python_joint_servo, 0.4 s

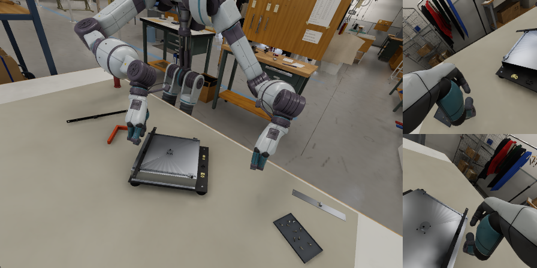R joints 69 0 -90 87 28 -67 61, 574 345 145, 3 2 -100, 83 55 4, 9, tips 24 37 133, 26 80 135, 9 54 93. L joints -16 36 49 102 54 -72 -18, 358 750 155, 0 0 -100, -98 -21 0, 4, tips 24 -41 133, 27 -76 136, 9 -55 93. Torso joints 566. Base. Camera 926 838 652, -68 -42 -60, -61 78 15
right.servo_j([1.210, 0.007, -1.576, 1.517, 0.495, -1.164, 1.071])
right.gripper.move(0.009)
right.move_thumb(0.024, 0.037, 0.133)
right.move_index(0.026, 0.080, 0.135)
right.move_middle(0.009, 0.054, 0.093)
left.servo_j([-0.283, 0.628, 0.855, 1.788, 0.948, -1.257, -0.308])
left.gripper.move(0.004)
left.move_thumb(0.024, -0.041, 0.133)
left.move_index(0.027, -0.076, 0.136)
left.move_middle(0.009, -0.055, 0.093)
torso.move(0.566)
base.move(0.000, 0.000, 0.000)

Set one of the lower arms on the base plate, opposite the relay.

right.servo_j([1.213, 0.009, -1.573, 1.521, 0.500, -1.167, 1.068])
right.move_middle(0.009, 0.054, 0.092)
left.gripper.move(0.003)
left.move_middle(0.009, -0.055, 0.092)
